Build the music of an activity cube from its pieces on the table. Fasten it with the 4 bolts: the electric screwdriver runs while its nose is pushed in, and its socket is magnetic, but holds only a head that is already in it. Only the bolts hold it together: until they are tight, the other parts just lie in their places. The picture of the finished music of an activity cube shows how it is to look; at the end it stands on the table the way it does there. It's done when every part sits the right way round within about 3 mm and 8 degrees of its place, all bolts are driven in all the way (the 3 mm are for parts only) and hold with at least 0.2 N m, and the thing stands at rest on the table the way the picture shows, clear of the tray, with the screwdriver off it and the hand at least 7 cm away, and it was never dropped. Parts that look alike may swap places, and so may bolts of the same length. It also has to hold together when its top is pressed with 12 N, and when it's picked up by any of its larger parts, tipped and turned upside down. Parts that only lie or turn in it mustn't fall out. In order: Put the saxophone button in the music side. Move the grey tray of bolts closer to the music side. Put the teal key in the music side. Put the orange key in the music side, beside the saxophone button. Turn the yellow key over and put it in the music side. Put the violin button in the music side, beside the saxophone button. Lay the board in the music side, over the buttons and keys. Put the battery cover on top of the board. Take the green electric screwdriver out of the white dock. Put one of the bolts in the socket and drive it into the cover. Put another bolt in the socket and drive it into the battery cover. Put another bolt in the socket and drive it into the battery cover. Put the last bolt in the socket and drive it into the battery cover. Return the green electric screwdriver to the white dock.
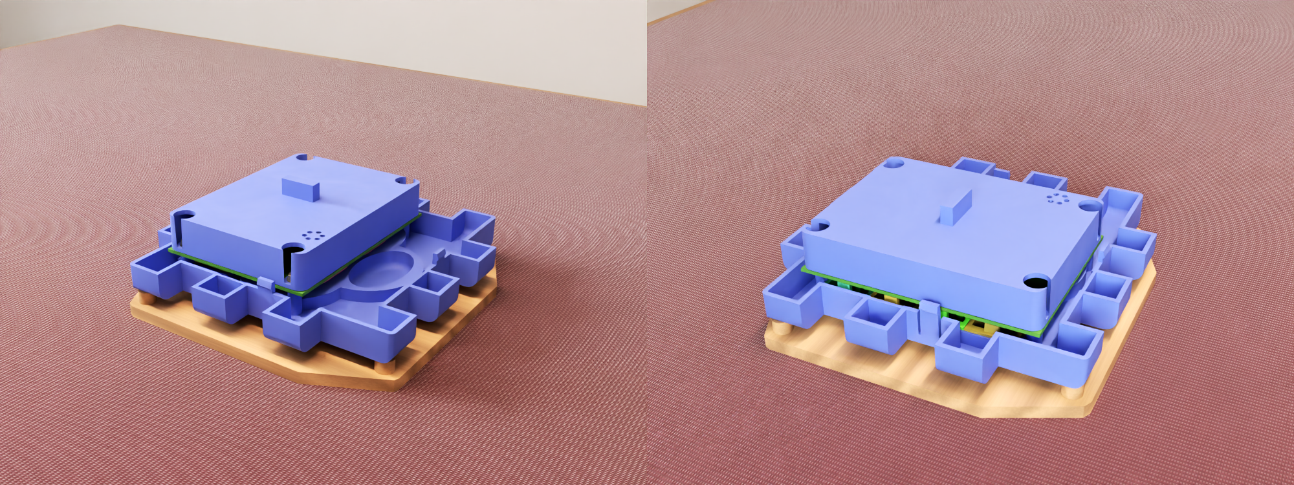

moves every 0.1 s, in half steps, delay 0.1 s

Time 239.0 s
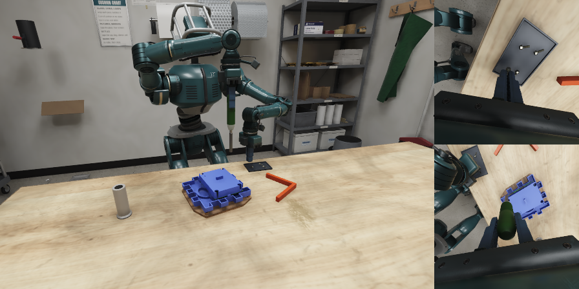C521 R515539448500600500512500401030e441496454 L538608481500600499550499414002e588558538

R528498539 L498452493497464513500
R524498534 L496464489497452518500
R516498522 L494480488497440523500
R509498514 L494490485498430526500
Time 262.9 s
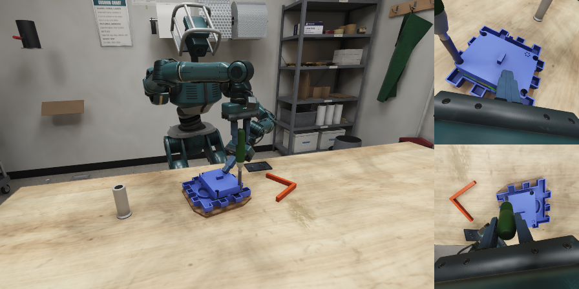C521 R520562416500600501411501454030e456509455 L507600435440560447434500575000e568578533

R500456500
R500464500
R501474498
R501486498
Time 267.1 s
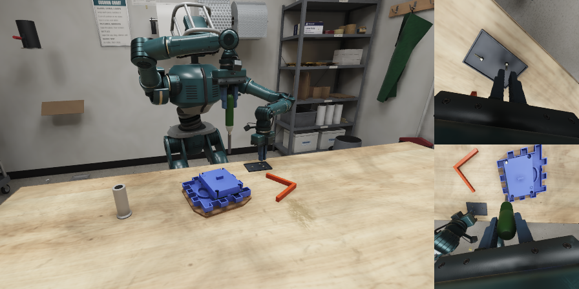C521 R513539444500600501411500454030e439492456 L553610482502600500579499561010e594554546

hold
hold
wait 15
L500504500
L501508498
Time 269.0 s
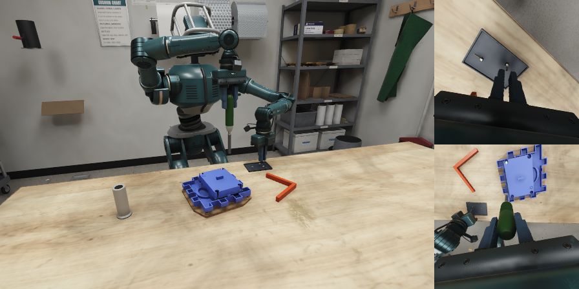C521 R513539444500600501411500454030e439492456 L553610482502600499579499561010e594554546

L501512498502498501500
L500516500
L498520499
L500520497500500503500
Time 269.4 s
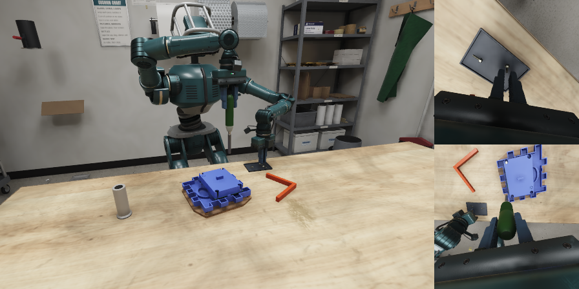C521 R513539444500600501411500454030e439492456 L553613482501600500579499562010e594555546

L501518498
L500514500
L500510500
L500506500
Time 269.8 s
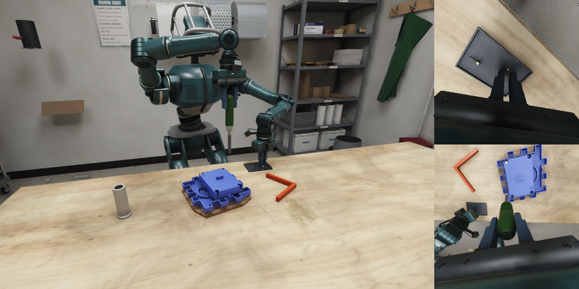C521 R513539444500600501411500454030e439492456 L554617482500600500579500562010e593556546

L500506500
L500506500500500500490
hold
hold
hold
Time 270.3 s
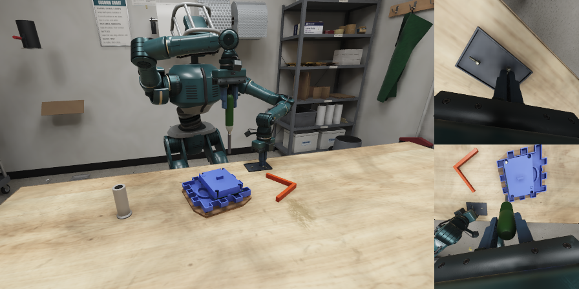C521 R513539444500600501411500454030e439492456 L554617482500600500579500562002e593556546

R500498500
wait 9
R503500502 L498502499
R505500509 L497494500
R511498519 L497478500
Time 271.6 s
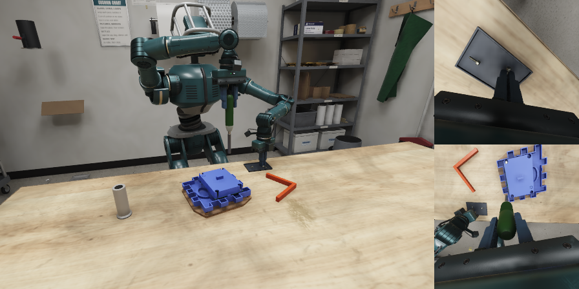C521 R513539445500600501411500454030e439492456 L554617482500600501579499562002e593556546

R518496526 L498458499500498500500
R524496534 L498446496499492504500
R528500539 L494442495497486510500
R528500539 L487446490494476518500
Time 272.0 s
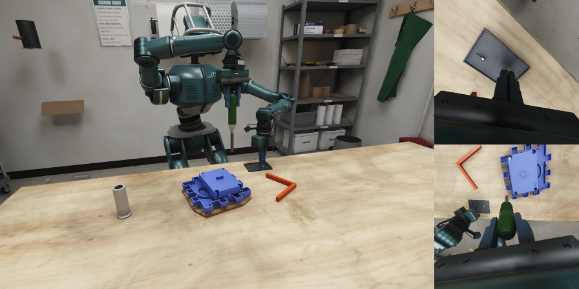C521 R516539450500600501411500454030e442491457 L553609481499600500577501564002e594554545

R525498537 L481454485493468525500
R521498529e519490512 L475470481492458534500
R514500521 L473482477490450543500
R507500510 L471490475492444547500e506518538
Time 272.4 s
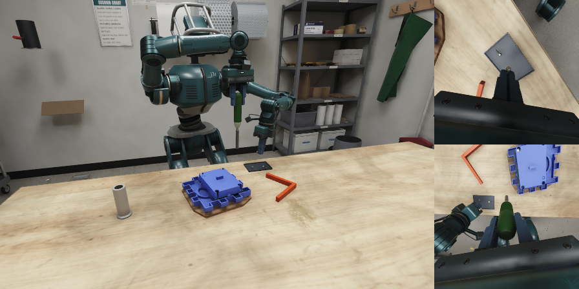C521 R522539457500600500411500454030e447490459 L549599478482598493559517579002e595553548

R504498505 L469490474495444552500
L469490474499446554500
L469490474503448558500
L469488474508450559500
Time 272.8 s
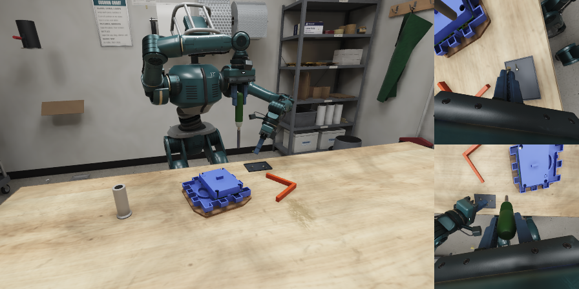C521 R523539459500600501411500454030e448490460 L543597473454585476514533593002e596558556

L469486474511454561500
L471486475512460560500
L471488475513466555500
L469490474513472548500
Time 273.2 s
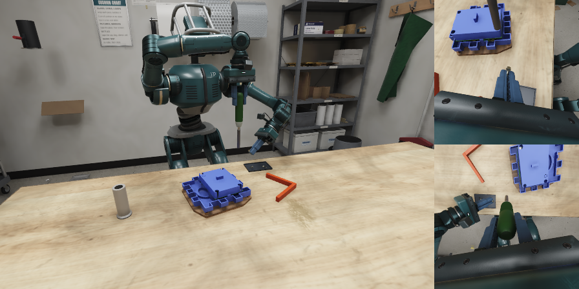C521 R523539459500600501411500454030e448490460 L536595468431562462469521593002e593565561

L466490472510476540500
L464492475507484528500
L466492479505492516500
L468494483501496508500
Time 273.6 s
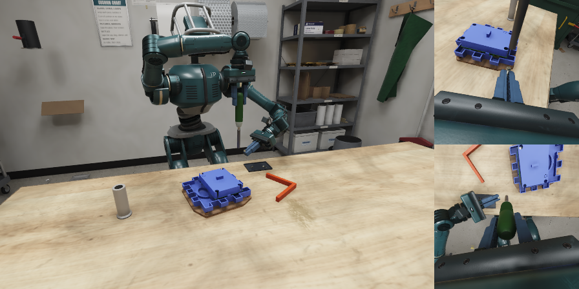C521 R523539459500600501411500454030e448490460 L530593462423544454450502586002e589572561

L472496484
L480498490500500500500
L488498493
L495500496
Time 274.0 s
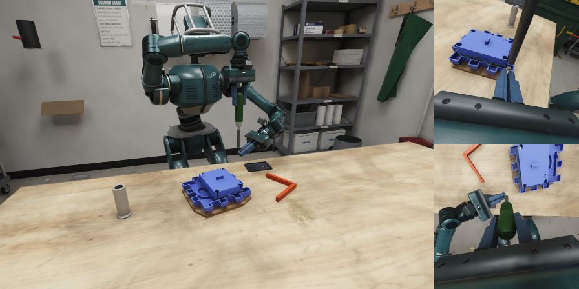C521 R523539459500600501411500454030e448490460 L524592459422541453448499585002e587573557

L498500499
hold
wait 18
L500498500
L498492499e507490498
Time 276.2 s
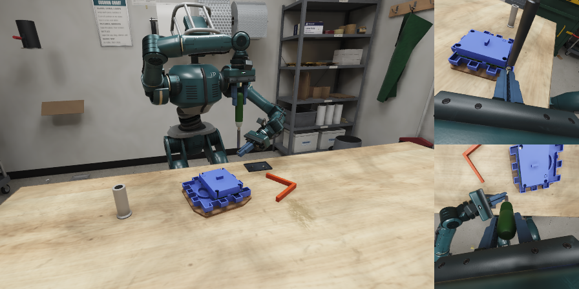C521 R523539459500600501411500454030e448490460 L523592459422541453448499585002e587573557

L497488500
L499488502
L499492502501500498500
L500492500
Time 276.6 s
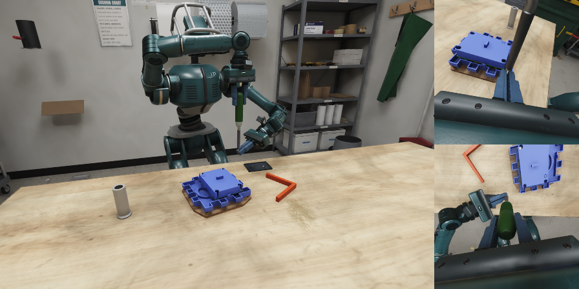C521 R523539459500600501411500454030e448490460 L523590459422541453448499585002e588572556

L500492500
L502494501
L504496501
L506498502
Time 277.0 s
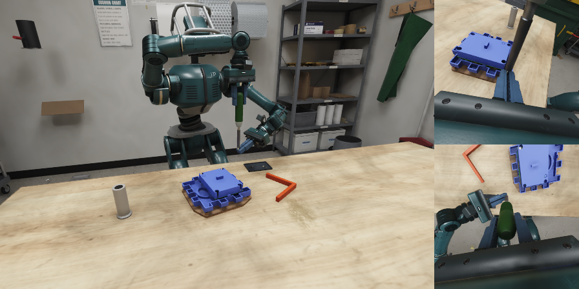C521 R523539459500600501411500454030e448490460 L523589459422542453448499585002e588571556

L506500502498500503500
L502500501493500512500
L497500498488500519500
L495500496486500522500
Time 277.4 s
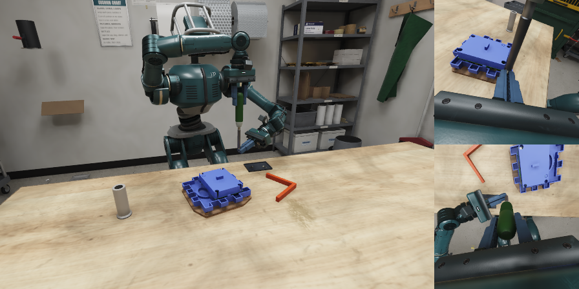C521 R523539459500600501411501454030e448490460 L524588459420536452448499586002e588572557

L495498496486500522500
L496500499489500517500
R499498502500494500500 L496502499493500512500
R500496500500470500500
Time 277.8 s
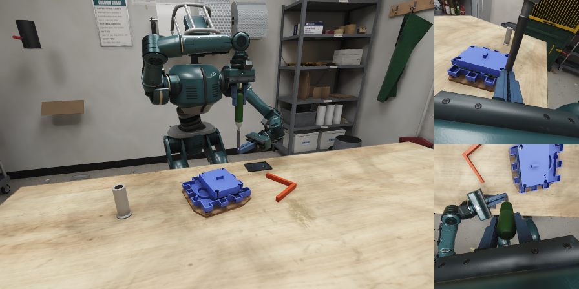C521 R523539459500600500411500454030e448490460 L522588458416520449448500586002e583579560

R500496500500444500500 L498500499
R500496500500420500500
R502496501500406500500 L497500500
R502496501502402501500
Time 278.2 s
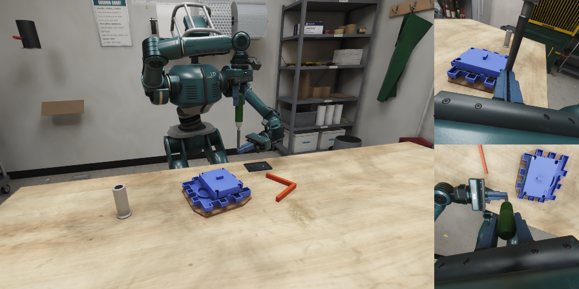C521 R523539459499600500441500420030e449492459 L522588458416518449448500586002e581580560

R502496501501404498500 L500500500
R502498501501414498500 L500498500
R500496503501432498500
R502498501501462498500 L499498502
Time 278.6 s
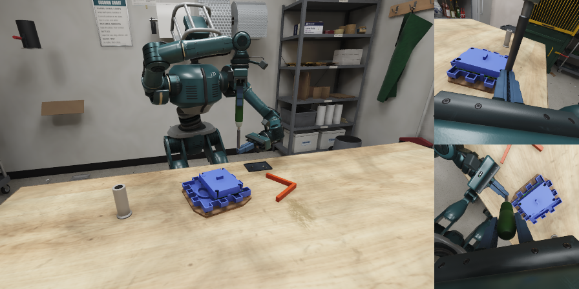C521 R523539458499600500502500400030e449495457 L522588458416519449448500586002e582580560

hold
R500498500
hold
hold
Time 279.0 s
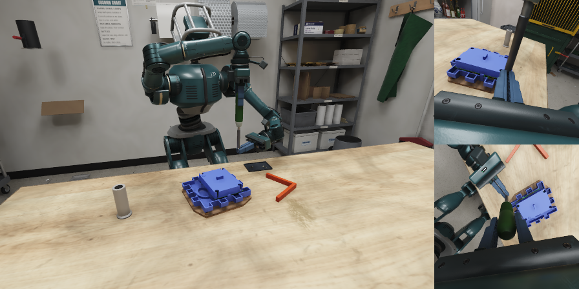C521 R523539459499600500513500401030e450496457 L522588458416519449448500586002e582580560

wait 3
L500500500500500500514
L500500500500500500506
hold
hold
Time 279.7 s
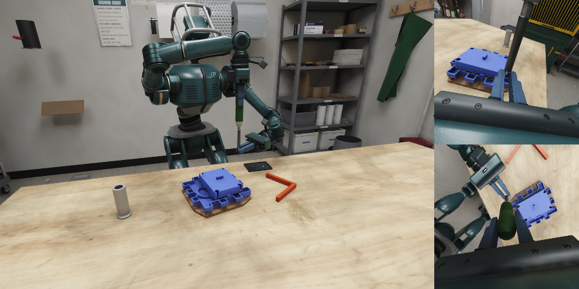C521 R523539459500600500513500401030e449496457 L522588458416519449448500586007e582580560

hold
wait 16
L503500502
L508502506
R498498499 L514502508
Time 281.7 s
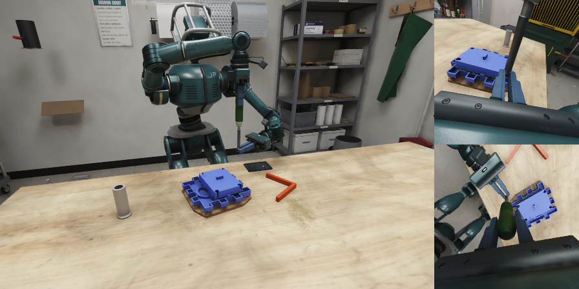C521 R523539459500600500512500401030e449496457 L523588459416519449448500586007e582580560

R492500497 L514502508501500498500
R480500490 L512504504504500495500
R466502482e465496490 L501508496507502488493
R452504473 L483510482509504482500
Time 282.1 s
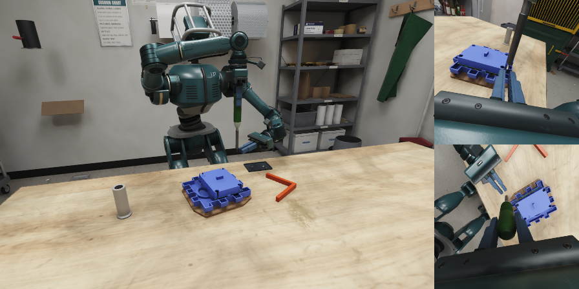C521 R520539457500600500513500401030e447496456 L525589460416522450448499586005e583579562

R437508464 L464508468514506475500
R421512455 L447510454516506469500
R414514451 L437510447517506468500
R414516451 L433514446517506468500
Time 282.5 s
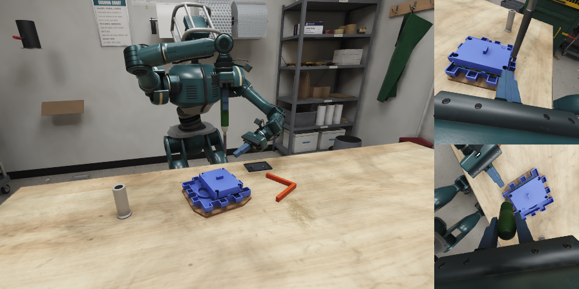C521 R506542449500600500512500401030e434498452 L517591452420542456452500588000e584574550

R421520452 L435514450513506473500
R432526458 L440518459511504479500
R444528467 L453518469508502486500
R459526478 L464518478504500491500
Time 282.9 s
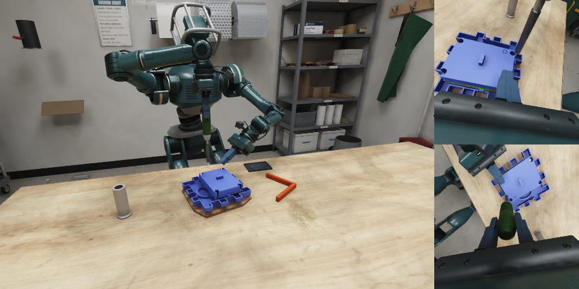C521 R492546440500600500512500401030e418502450 L505594443427558464455500590000e577568531

R474522485 L475516486
R488518493 L486512492
R498512499e496498502 L492508497
hold
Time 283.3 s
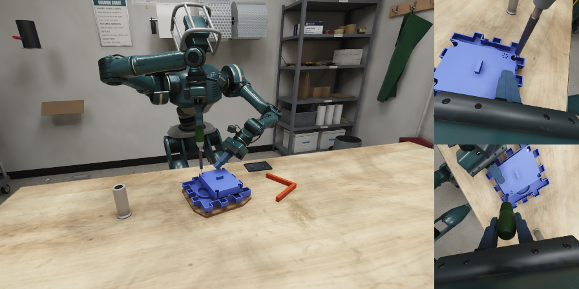C521 R485552437500600501512501401030e412506450 L499597440430562465455500590000e572567526

L500500500
hold
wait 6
R500500500
R498502499
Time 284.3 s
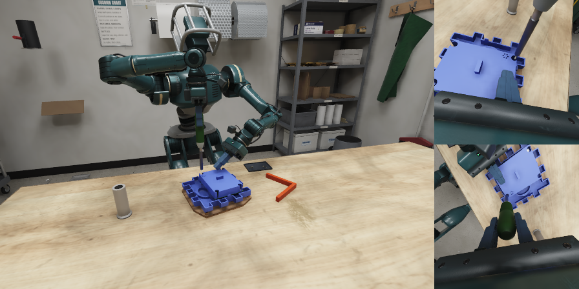C521 R486552437500600500512500401030e412505450 L499597440429562465455500590000e572568526

R500506497
R500508497
R501508498
R500508500
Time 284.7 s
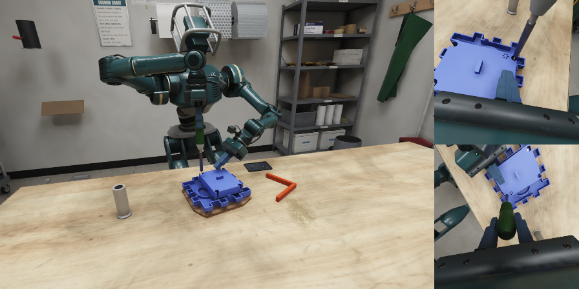C521 R486554437500600500512501401030e412506450 L499597440430562465455500590000e572568526

R500510500
R500510500
R500510500
R500508500
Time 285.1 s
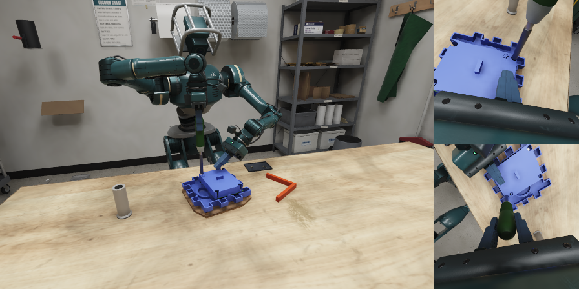C521 R486556436500600500513500401030e412507450 L499597440430562465455500590000e572568526

R498508499
R498510499
R499510502
R500508503
